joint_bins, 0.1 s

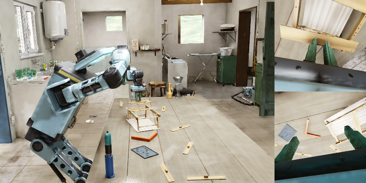R joints 139 19 -67 96 -68 115 -95, 427 -67 1129, 0 -1 -100, 0 100 -1, 110. L joints 128 46 -91 102 -84 93 -13, 520 237 927, 0 1 -100, -93 -36 0, 17. Torso joints 355. Base. Camera 508 -1811 1416, 0 98 -20, 100 -1 -3

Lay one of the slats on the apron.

128 128 128 128 128 128 128 255 126 127 127 129 126 127 127 0 128 128 128 128
